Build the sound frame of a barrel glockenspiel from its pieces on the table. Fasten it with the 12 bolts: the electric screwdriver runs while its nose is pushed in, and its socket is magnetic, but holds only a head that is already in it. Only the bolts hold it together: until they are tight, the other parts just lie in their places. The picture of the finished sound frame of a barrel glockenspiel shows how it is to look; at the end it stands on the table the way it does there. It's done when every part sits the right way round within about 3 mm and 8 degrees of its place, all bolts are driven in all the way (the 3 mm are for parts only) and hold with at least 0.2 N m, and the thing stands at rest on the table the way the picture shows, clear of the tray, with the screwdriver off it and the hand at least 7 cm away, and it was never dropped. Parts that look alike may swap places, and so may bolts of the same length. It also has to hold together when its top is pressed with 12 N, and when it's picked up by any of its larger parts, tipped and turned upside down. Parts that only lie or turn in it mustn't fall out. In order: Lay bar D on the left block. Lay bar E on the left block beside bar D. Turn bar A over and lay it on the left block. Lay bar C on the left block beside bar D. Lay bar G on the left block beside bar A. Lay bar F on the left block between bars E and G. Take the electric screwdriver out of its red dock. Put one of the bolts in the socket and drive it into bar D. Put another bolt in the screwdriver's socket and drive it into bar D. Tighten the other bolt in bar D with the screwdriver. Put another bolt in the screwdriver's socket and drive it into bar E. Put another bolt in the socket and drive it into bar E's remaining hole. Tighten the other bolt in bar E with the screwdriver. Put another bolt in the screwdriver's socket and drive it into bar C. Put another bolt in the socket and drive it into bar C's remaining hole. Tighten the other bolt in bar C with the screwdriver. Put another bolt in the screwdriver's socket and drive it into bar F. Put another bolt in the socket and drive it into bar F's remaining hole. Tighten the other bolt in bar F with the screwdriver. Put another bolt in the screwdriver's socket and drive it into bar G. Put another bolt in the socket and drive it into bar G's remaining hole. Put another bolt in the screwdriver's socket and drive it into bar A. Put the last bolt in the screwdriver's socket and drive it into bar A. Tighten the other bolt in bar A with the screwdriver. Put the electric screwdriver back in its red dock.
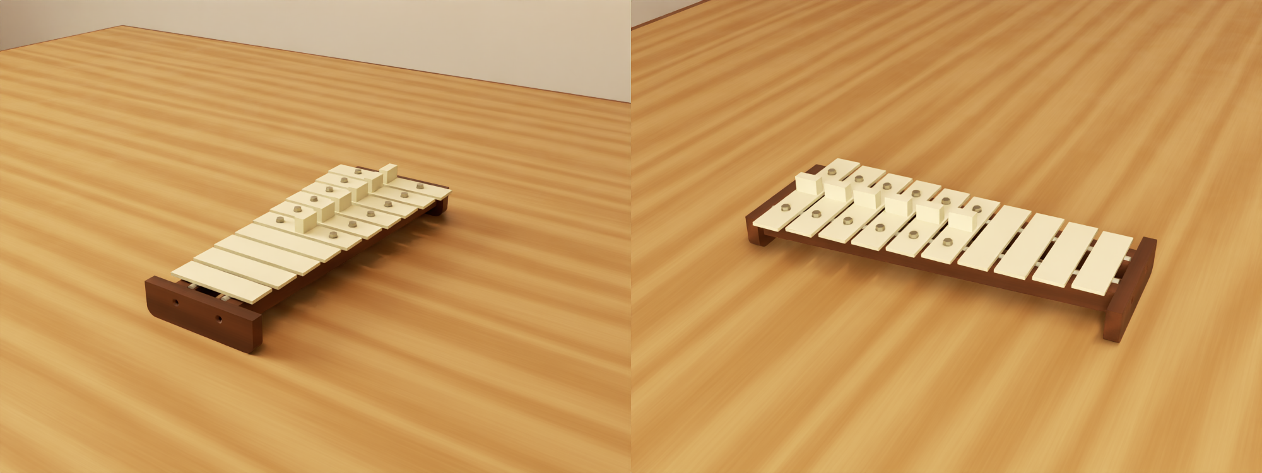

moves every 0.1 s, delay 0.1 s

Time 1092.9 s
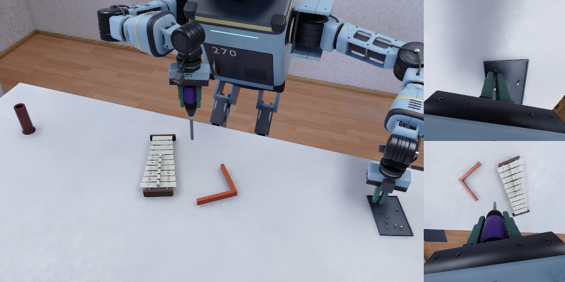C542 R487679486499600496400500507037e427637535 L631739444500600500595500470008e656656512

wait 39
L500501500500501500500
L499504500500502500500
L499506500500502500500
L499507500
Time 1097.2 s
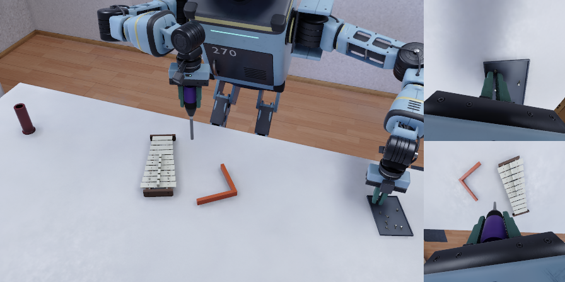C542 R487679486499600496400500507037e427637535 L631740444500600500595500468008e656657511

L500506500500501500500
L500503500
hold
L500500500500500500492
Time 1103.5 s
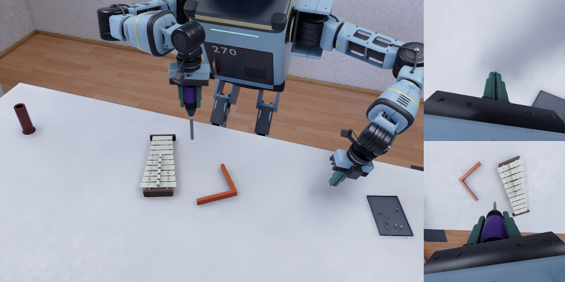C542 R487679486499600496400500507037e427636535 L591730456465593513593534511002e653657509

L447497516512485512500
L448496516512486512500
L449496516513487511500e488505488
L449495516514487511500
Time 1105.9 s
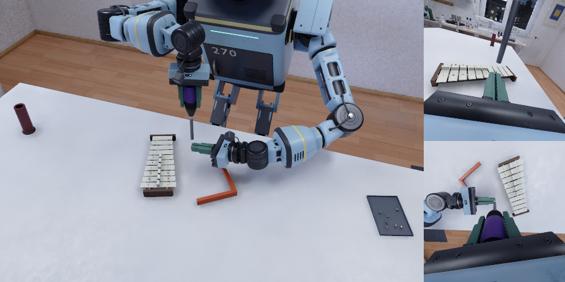C542 R487679486499600496400500507037e427637535 L487721487406513532532500595002e610701496

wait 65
R500500500
R500504500
R501509500
R501511500
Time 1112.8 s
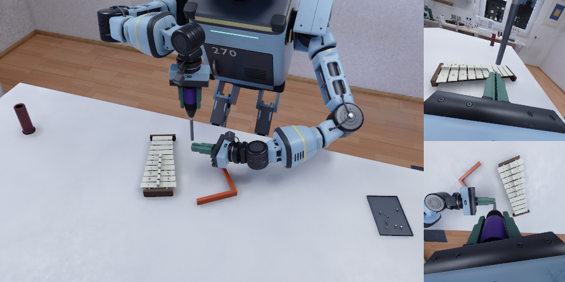C542 R487681486499600496400500507037e427638535 L487721487406513532532500595002e610701496

R500509500
R500507501 L500499500
R500505501
R500505500
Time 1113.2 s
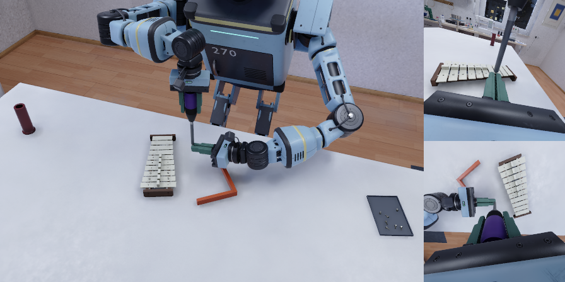C542 R487684486499600496400500507037e427640535 L487721487406514532532500595002e610700496

R501506500
R501507500
R501506500
R500505500
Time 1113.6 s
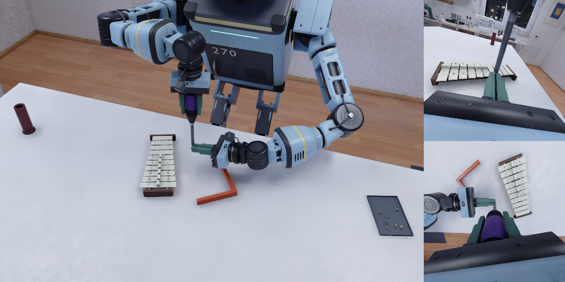C542 R487686486499600496400499507037e427640535 L487722487406514532532500595002e610700496

R500502500
R500498500
R500496500
hold
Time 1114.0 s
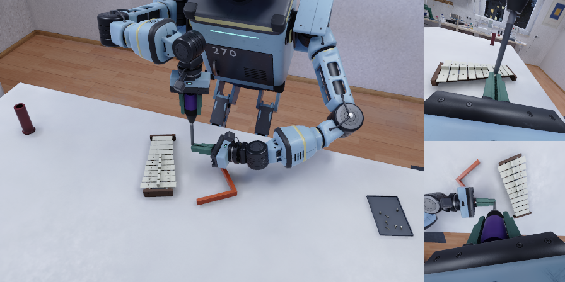C542 R487685486499600496400499507037e427640535 L487721487406513532532500595001e610700496

hold
R500501500
hold
hold
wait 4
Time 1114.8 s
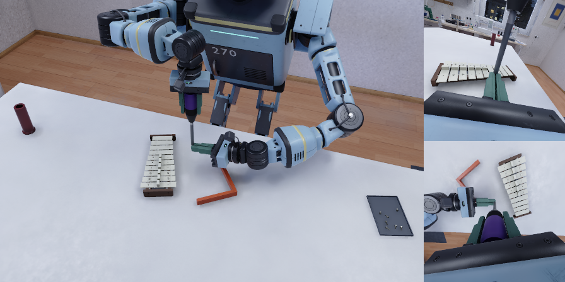C542 R487685486499600496400500507037e427640535 L487721487406513532532500595001e610700496

hold
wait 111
L500500500500500501516
hold
hold
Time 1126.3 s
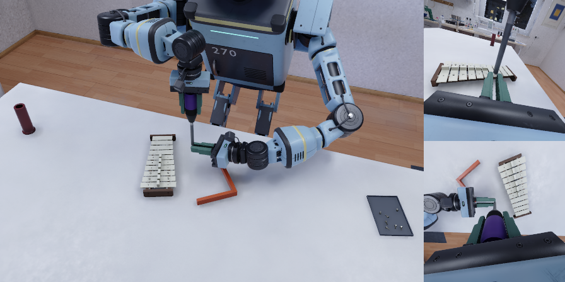C542 R487685486499600496400500507037e427640535 L487721487406513532532500595017e610701496

hold
hold
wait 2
R497498501
R492497503
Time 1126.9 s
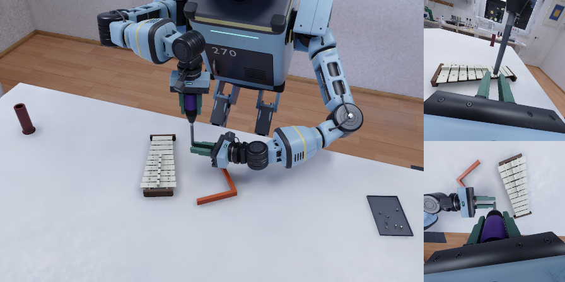C542 R487685486499600496400500507037e426640535 L487721487406512532532500595017e610701496

R488498499 L503500499e502503503
R485500490 L507500498
R483503478 L504502500499501497500e501501501
R481505467 L494503504497503493500
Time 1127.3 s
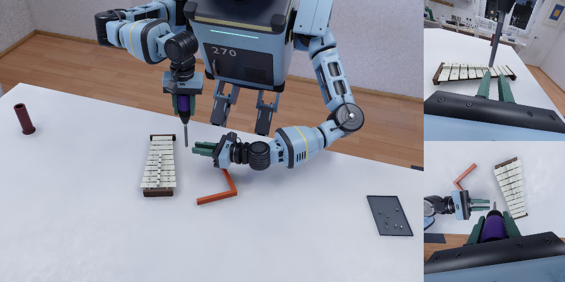C542 R480685481499600496400500507037e425641536 L488722487406515532533500595017e611702497

R479507461 L480505511494505489500
R478508458 L468506517492507485500
R480508462499500501500 L462507520491508482500
R483507467 L461508520490508481483
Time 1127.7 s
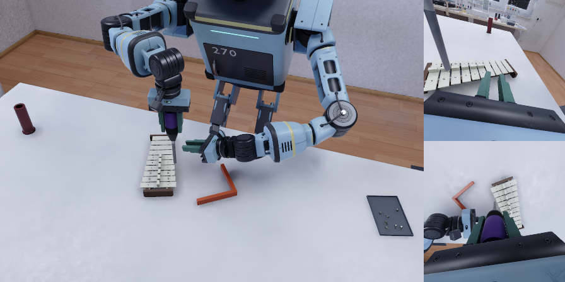C542 R472689464499600496400500507037e432644531 L476724493416537539542502591017e597690487

R488510477 L464508519491508482500
R494514487 L467507518492508483500
R498514495 L473507514493507486500
R500510499 L479506511494505490500
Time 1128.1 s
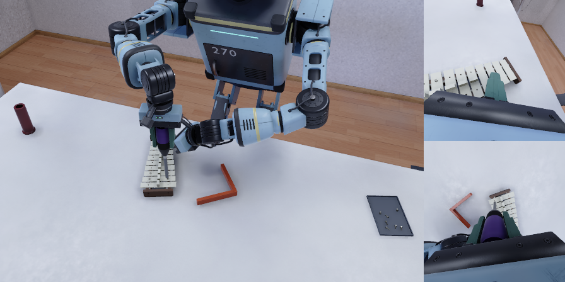C542 R468695457499600496400499507037e436647529 L461728500433561542553500585000e573677484

R501506500 L487509507496503493500e474489504
R501503500 L495512503
R501502500 L499512501499501499500
R500501500 L500510501
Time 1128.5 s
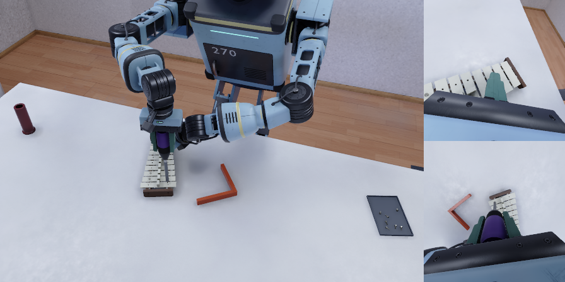C542 R468697457499600496400499507037e436648529 L458732502438567542556500583000e566676485

R500500500 L499507500500500500500
L500507500
L501508500
hold
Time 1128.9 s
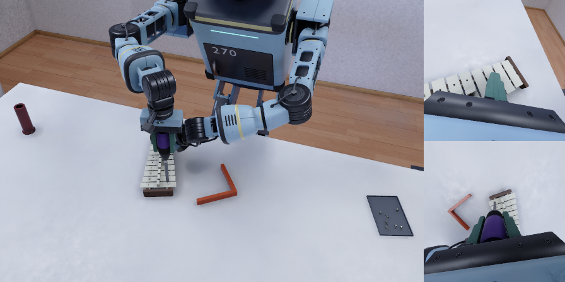C542 R468697457499600495400499507037e436648529 L457733502438566542556500583000e565677486

hold
hold
hold
hold
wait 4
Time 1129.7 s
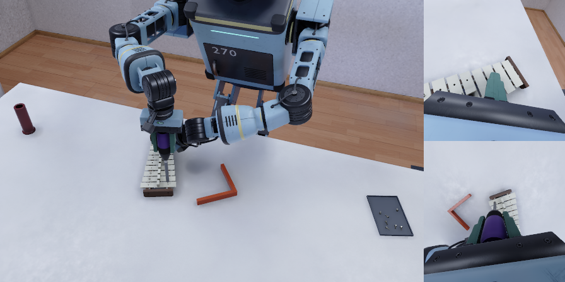C542 R469697457499600496400499507037e436648529 L457733502437566542556500583000e566677486

hold
hold
hold
hold
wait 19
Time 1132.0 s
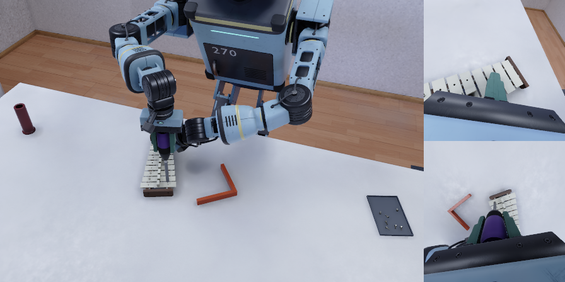C542 R468697457499600496400499507037e436648529 L457733502437566542556500583000e566677486

hold
hold
hold
hold
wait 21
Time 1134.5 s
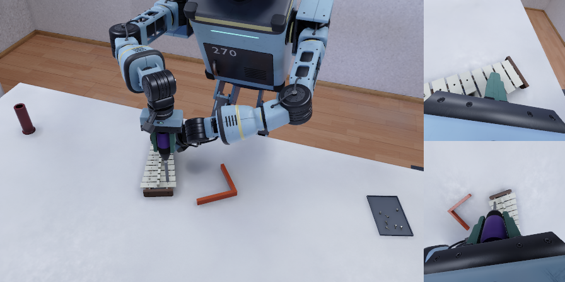C542 R468697457499600496400499507037e436648529 L457733502437566542556500583000e566677486

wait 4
R499500500
R500502500
R500503500
R500502500
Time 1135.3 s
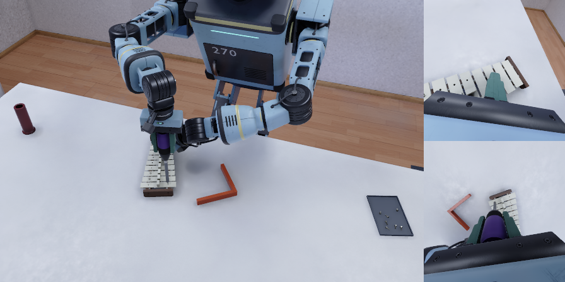C542 R469698457499600495400499507037e436649529 L457733502437566542556500583000e566677486

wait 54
R500500500
R500501500
R499502499
R499502499
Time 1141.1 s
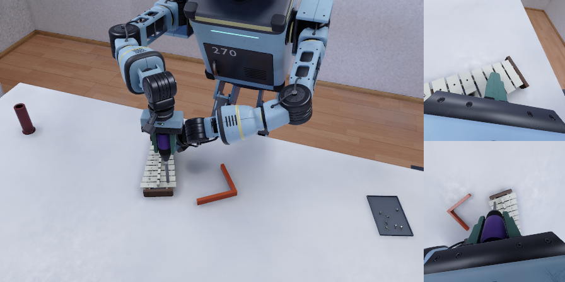C542 R469699457499600495400499507037e435649529 L457733502437566542556500583000e566677486

R500502499
hold
hold
R500499500
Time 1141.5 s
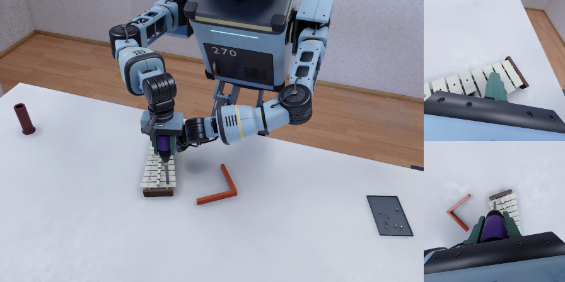C542 R469700457499600496400499507037e436649529 L457733502437566542556500583000e566677486

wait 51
R500500500
R500502500
hold
hold
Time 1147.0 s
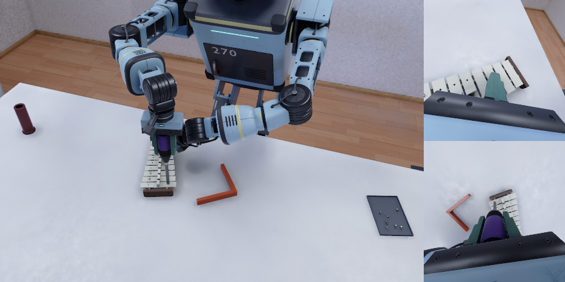C542 R469700457499600495400499507037e435650529 L457733502437566542556500583000e566677486

hold
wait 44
R500501499
R500502499
R500504500
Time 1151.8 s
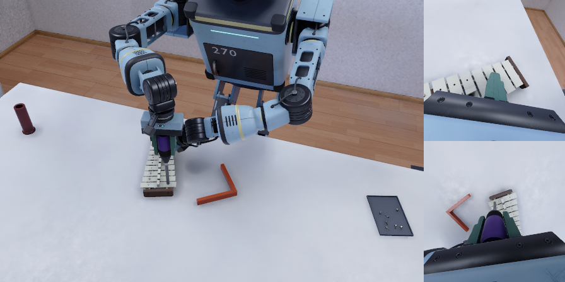C542 R469700457498600496400499507037e436650529 L457733502437566542556500583000e566677486

R500506500
R499506500
R499505499
hold
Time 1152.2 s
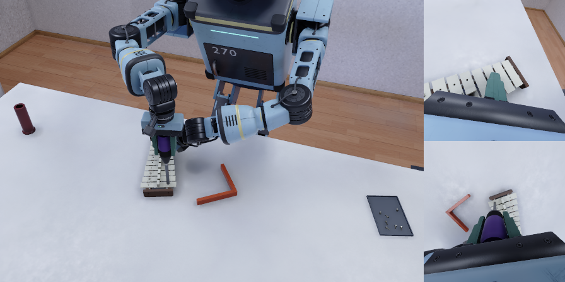C542 R469701457499600495400499507037e435650529 L457733502437566542556500583000e566677486

hold
R500505500
hold
hold
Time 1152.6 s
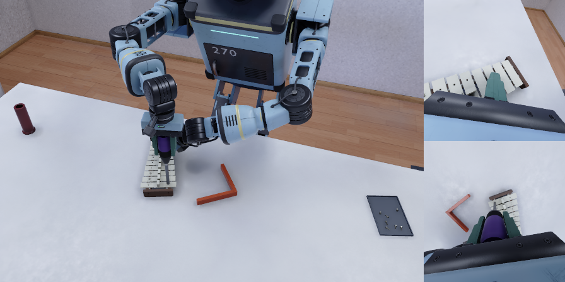C542 R469701457498600495400499507037e435650529 L457733502437566542556500583000e566677486

hold
hold
hold
hold
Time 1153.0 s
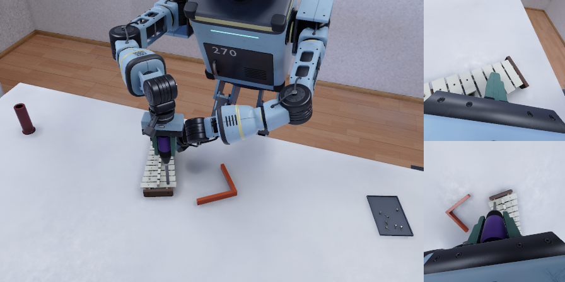C542 R469701457498600495400499507037e435650529 L457733502437566542556500583000e566677486

hold
hold
hold
hold
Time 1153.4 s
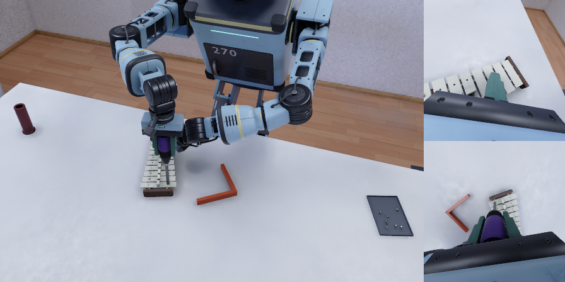C542 R469701457498600495400499507037e435650529 L457733502437566542556500583000e566677486

hold
hold
hold
hold
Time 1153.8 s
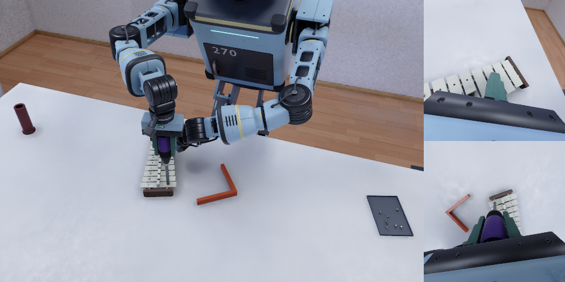C542 R469701457498600495400499507037e435650529 L457733502437566542556500583000e566677486

hold
hold
hold
hold
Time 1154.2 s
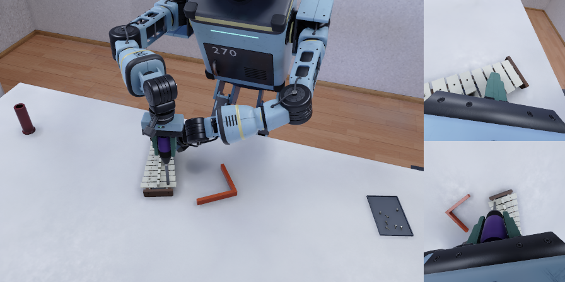C542 R469701457498600495400499507037e435650529 L457733502437566542556500583000e566677486

hold
hold
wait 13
R500502499
R499499500
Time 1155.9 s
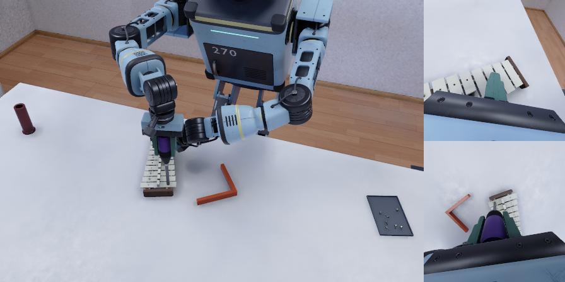C542 R469701457498600495400499507037e435650529 L457733502437566542556500583000e566677486

R499495500
R500490500
R500485499
R500488499
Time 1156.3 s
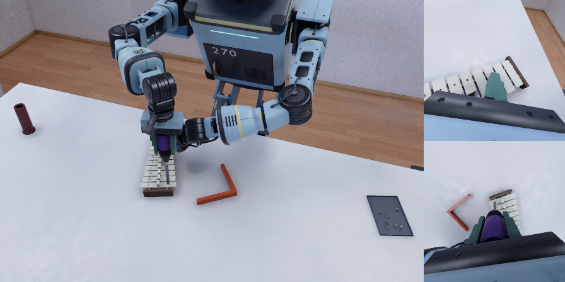C542 R469698457499600495400499507037e436648529 L457733502437566542556500583000e566677486

R499493500 L501506501
L501501501
L503493500499501499514
L507483498497502500510
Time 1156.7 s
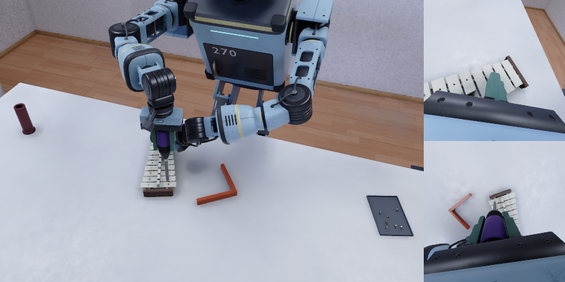C542 R468696457499600496400499507037e436648529 L458732502438567542556500583001e566676485

R502498501 L516480494493506502500
R504496505 L531488488487513504500e526485490
R508492511 L543497482482518505500
R513487519 L548501480480521506500
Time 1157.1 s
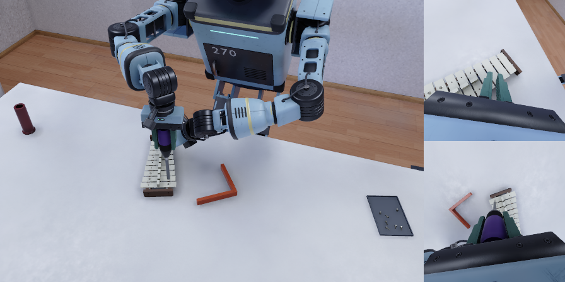C542 R470695460499600495400499507037e434647530 L470727497442571539569518570010e577670481

R517483526e489488508 L550502480480522506500
R520481530 L550502481481522505500
R521480532 L549502481481523505500
R521482533 L549505481482523504500
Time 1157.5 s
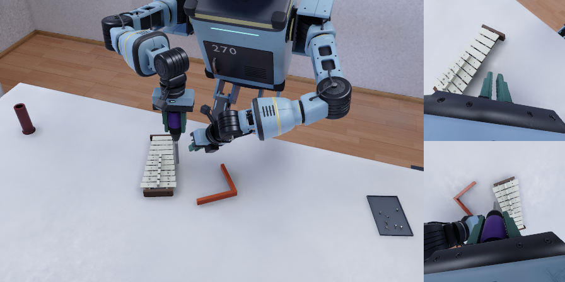C542 R478687472499600495400499507037e429642533 L492728489448578535585541534010e595668481

R520479530 L549502479482524504500e537495501
R518483526e497489504 L549502480482524504500
R514487521 L548502481483524504500
R509489514 L547500480484525503500
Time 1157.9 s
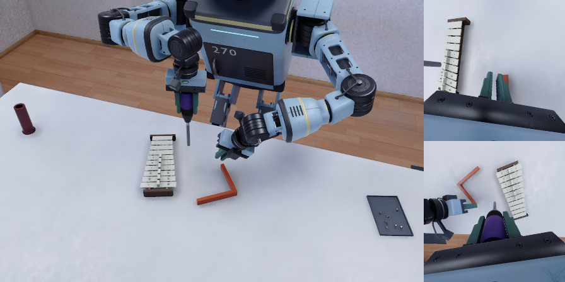C542 R486679484499600495400499507037e428637535 L514728480455584530586550490010e612665483

R505496509 L550504481484526502500
L548502480484526503500
R501498501 L548502479485526502500
L548501479486526501500e527493510
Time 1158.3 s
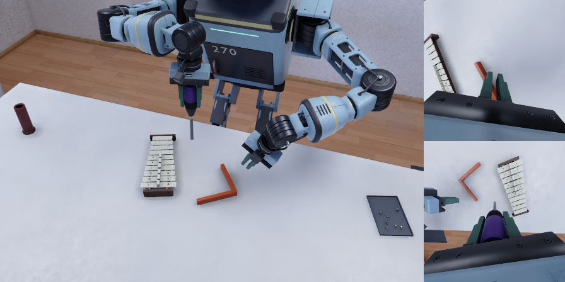C542 R487678486499600495400499507037e428637535 L536729472463589525572545447010e626664488

R500499500e500499501 L549501479486527501500
L549501479486527501500e525495513
L548499479487527501500
L548501479488528500500
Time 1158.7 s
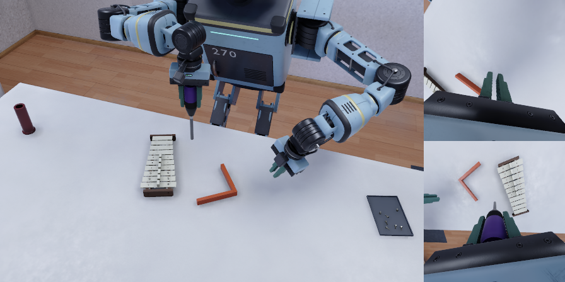C542 R487678486499600495400499507037e428635535 L558729462470593519542531415010e637662494

L550504481489528499500
L549501480489528499500e518495513
L550501480489529499500
L548501481490529499500
